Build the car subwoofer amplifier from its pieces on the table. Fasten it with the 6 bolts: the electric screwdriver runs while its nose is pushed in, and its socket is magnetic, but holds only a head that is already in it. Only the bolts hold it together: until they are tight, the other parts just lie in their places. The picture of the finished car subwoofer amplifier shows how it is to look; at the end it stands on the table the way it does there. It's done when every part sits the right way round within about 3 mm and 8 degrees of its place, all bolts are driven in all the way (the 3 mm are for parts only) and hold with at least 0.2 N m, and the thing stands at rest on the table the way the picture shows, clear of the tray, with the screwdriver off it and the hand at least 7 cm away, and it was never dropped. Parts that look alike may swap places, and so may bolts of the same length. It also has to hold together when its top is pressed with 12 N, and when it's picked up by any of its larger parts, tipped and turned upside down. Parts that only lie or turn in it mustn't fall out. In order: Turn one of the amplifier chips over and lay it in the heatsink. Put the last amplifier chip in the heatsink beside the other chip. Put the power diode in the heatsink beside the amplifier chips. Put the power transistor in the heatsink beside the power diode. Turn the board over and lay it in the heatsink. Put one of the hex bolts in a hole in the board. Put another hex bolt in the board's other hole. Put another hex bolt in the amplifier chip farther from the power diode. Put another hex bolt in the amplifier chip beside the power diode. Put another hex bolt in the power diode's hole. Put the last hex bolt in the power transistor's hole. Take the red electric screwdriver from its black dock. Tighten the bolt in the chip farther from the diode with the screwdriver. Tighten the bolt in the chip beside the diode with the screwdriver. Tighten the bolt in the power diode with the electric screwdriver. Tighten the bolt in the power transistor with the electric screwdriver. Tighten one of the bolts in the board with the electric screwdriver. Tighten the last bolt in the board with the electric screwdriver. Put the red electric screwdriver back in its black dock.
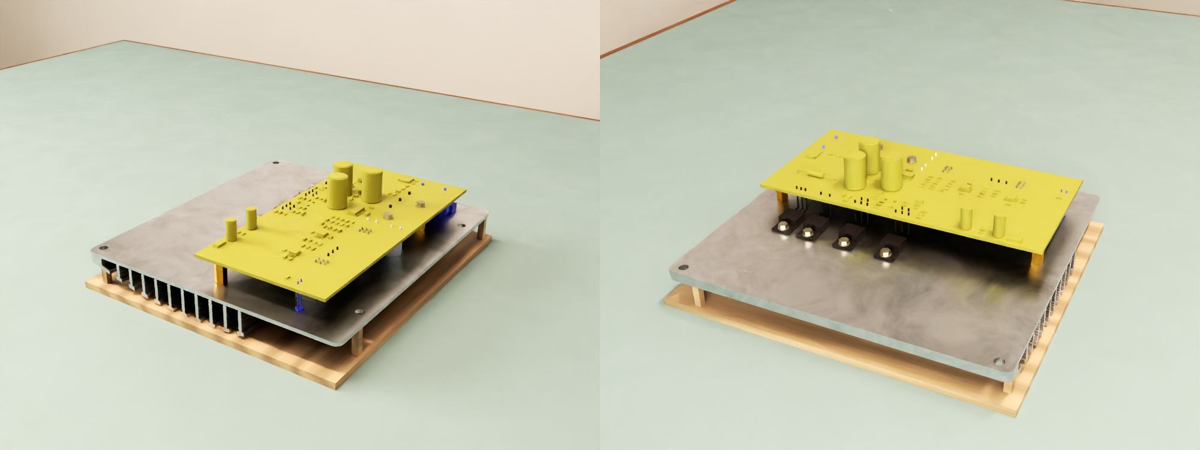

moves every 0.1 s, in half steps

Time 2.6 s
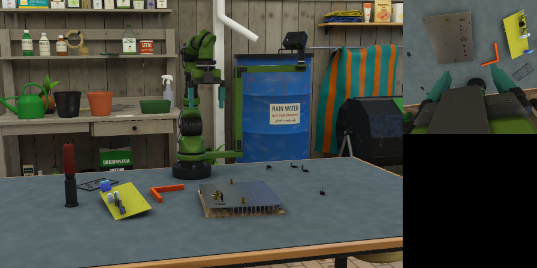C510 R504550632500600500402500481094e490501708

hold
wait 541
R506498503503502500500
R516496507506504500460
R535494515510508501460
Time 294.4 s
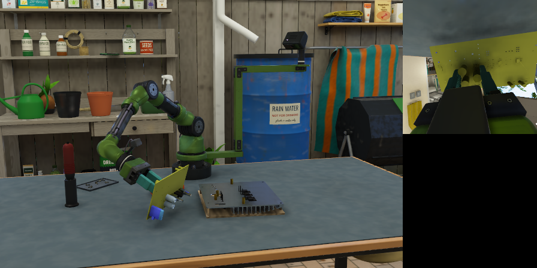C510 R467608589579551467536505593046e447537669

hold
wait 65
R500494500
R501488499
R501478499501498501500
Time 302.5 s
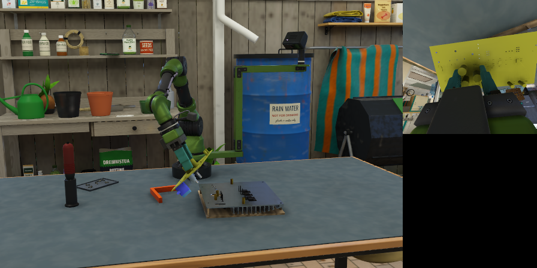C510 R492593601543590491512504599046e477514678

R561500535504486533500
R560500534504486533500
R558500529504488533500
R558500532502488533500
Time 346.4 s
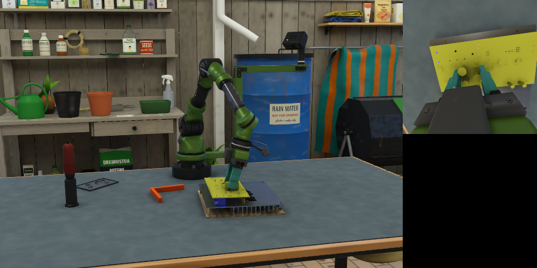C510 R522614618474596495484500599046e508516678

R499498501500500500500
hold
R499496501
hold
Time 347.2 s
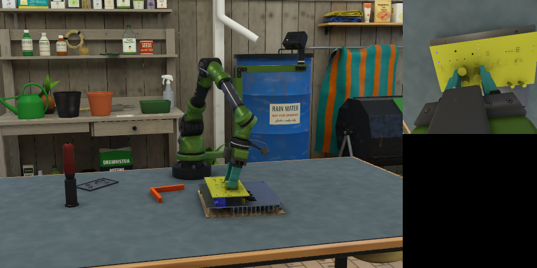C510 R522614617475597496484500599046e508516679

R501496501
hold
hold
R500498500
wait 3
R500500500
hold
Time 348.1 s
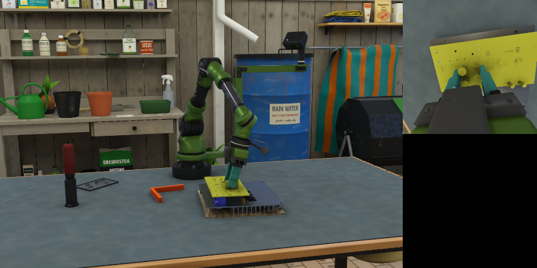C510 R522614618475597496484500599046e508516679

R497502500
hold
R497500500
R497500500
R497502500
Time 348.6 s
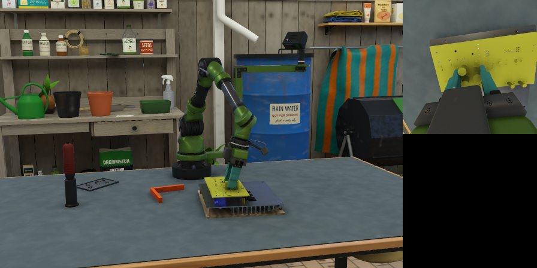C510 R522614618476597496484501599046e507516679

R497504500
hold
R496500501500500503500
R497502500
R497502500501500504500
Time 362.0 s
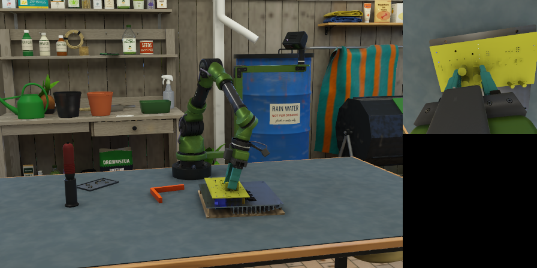C510 R522615618474596496484500599046e508516678

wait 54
R497500500
R500500500500500500500
R501500501501500499500
hold
R499500501
hold
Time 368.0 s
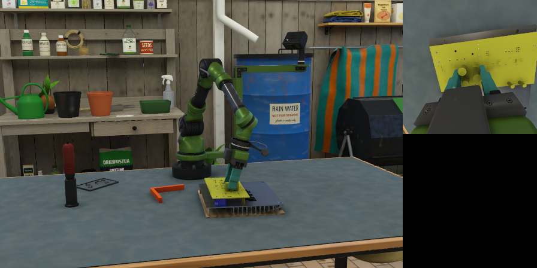C510 R522615618475597496484500599046e508516678

R499498499
R499500499500500500500
R500500500
R500500500
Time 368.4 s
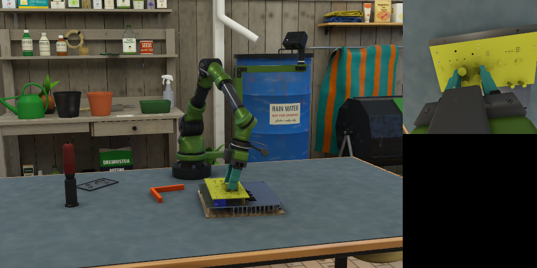C510 R522615617475597496484500599046e508516678

hold
R500500500
R500502500
R500502500
hold
R500502500
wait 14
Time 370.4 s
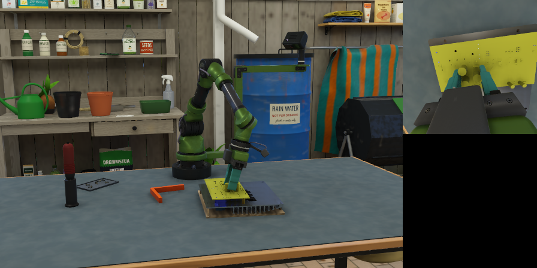C510 R522615617475597496484500599046e508517678

hold
hold
hold
hold
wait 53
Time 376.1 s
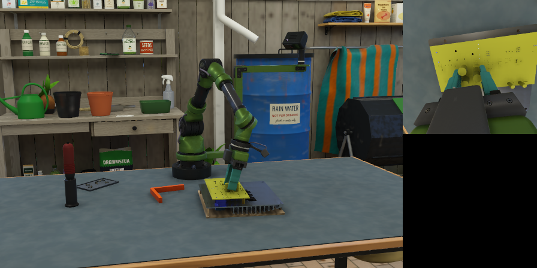C510 R522616617475597496484500599046e508517678

hold
hold
hold
hold
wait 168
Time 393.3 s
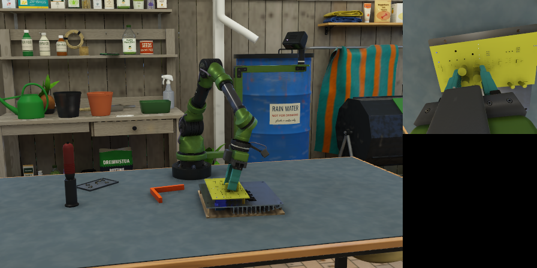C510 R522616617475597496484500599046e508517678

hold
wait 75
R500502500500500500515
R500502500500500500511
hold
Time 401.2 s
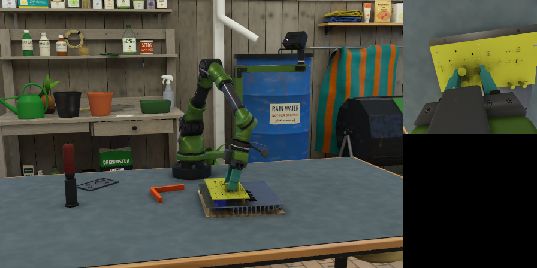C510 R522616617475597496484500599053e508517678

hold
hold
hold
R500496500
R499490499
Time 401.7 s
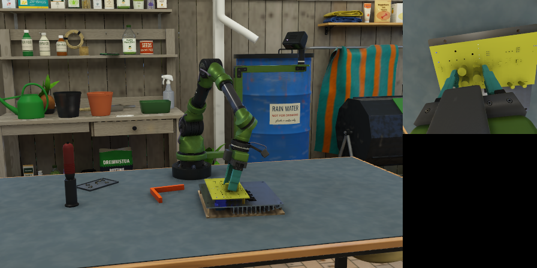C510 R522615618475597496484500599057e508517678

R499482499
R497474500e484490507
R497468500500494497500
R496466501503488494500
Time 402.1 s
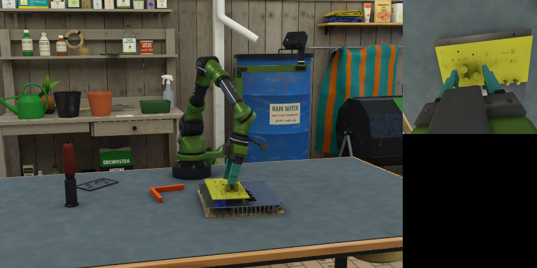C510 R522609617477597495481500598057e506515680

R490470504503482492500
R482478504504476490500
R476484507504472487468
R468490513504468487500
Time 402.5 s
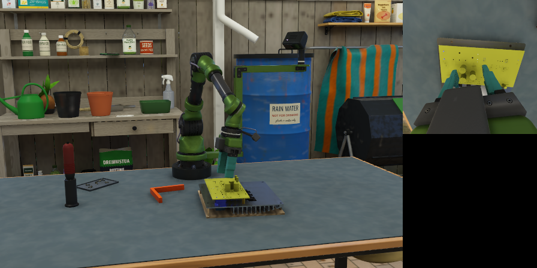C510 R517605619486599494463500593057e500511684

R459494516506466486500
R455494517508466486500
R452494517510468487500
R451494519508468489500
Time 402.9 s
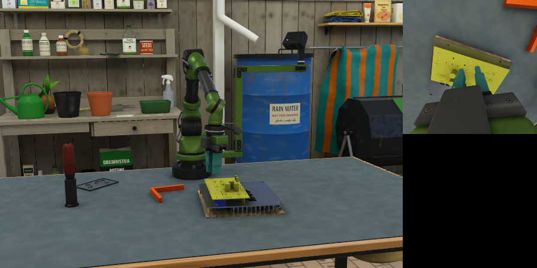C510 R507604623497600498441500580025e492508688

R446494520508466489500
R445492519511466489500
R444492520513466490500
R442492521511466491500
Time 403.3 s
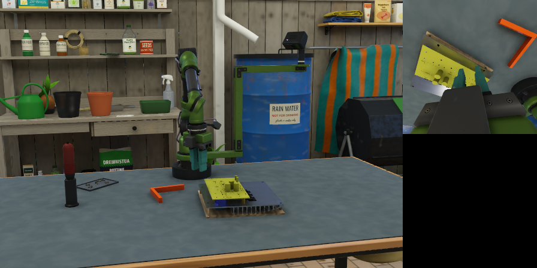C510 R495602627505600506422500563025e486506691

R438496523513466493500
R434500522513466493500
R434500522513466493500
R438500523514466494500
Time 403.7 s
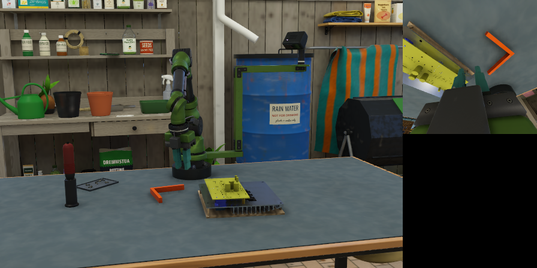C510 R481602632507598517409500541025e481507690

R438498526516464496500
R435496526516466496500
R435494526516466496500
R435496526516466499500
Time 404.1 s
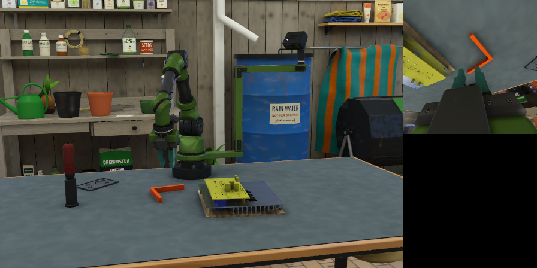C510 R467601638505595530401500516025e477508688

R435498526516466499500
R436498527514466500500
R435500529516466501500
R434502530516466501500
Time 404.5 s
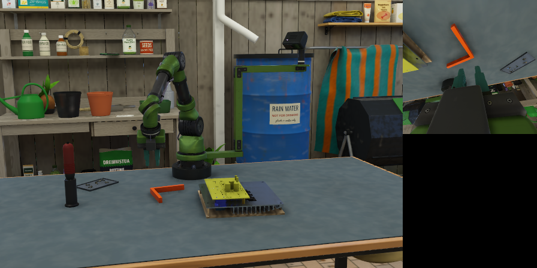C510 R453600644496591541400500490025e473510686

R432502529514466503500
R435502529516466504500
R436502527516466504500
R436504527514466506500
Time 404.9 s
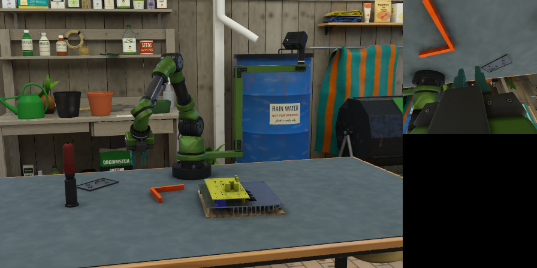C510 R439601650482586548406500465025e471511685

R436506527513466507500
R437506530514466508500
R437506530514466508500
R438508531511466508500
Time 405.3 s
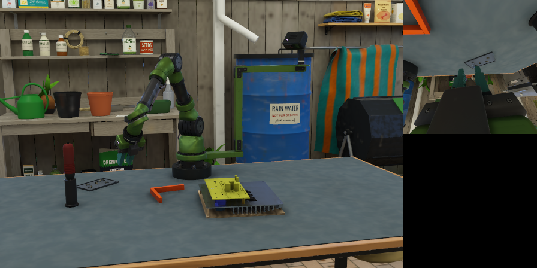C510 R425602657465579549418500442025e470511686

R439510530510466510500
R441510529511466511500
R441510526511466511500
R441512526510468513500
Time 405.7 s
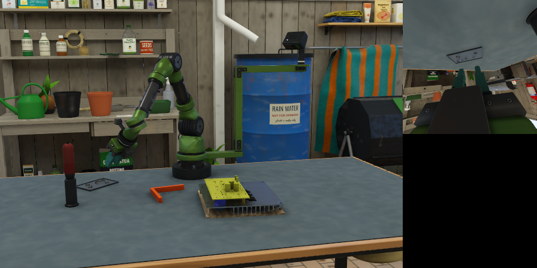C510 R411605663447572544436500423025e469510687

R445514524510468513500e489498509
R448516524509466511500
R452520526507466513500
R455522526506466514500
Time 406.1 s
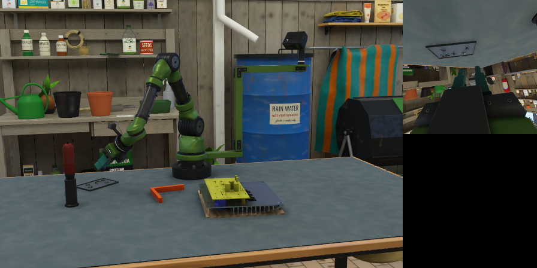C510 R400609668430564533457500410025e467510688

R459524524506466514500
R461526523504466516500
R463530520504468516500
R470536516503468514500
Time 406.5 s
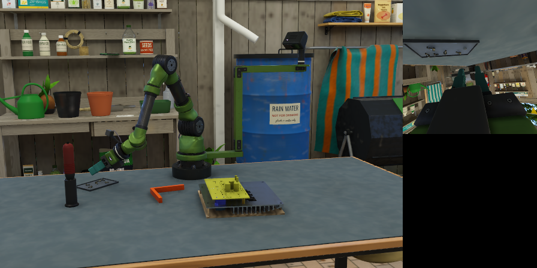C510 R392615673418554516481500402025e464513686

R479536510501472513500
R486534506501478510500
R490528501501484507500
R494520500500490503500
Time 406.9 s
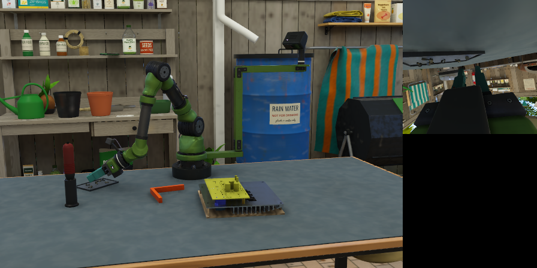C510 R389622674413549505495500400025e458518680

R497512500499494501500
hold
hold
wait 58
R500500500500500500489
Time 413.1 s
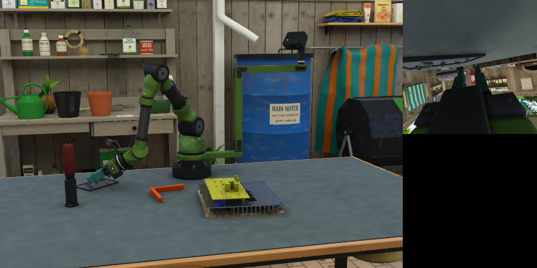C510 R389623674413549502497500400025e457520679

R500502500500502500500
R499506499
R499508499500504500500
R499510501500506500500
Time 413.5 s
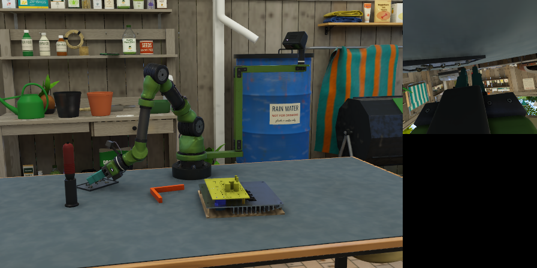C510 R388624674413548504495500400014e456521678

R500510503
R500512503500504500500
R499514501
R500514500
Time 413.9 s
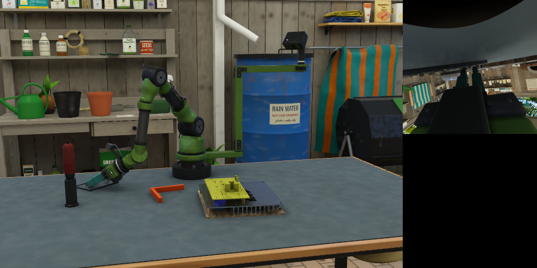C510 R388627675413548507492500400014e455523676

R500510500
R499506501
R499504501
hold
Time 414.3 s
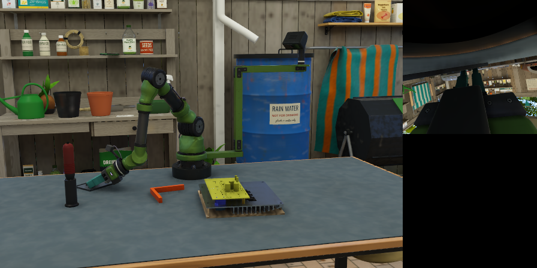C510 R388628675413548507492500400014e454524675

hold
R500502500500500500486
hold
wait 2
R501502499
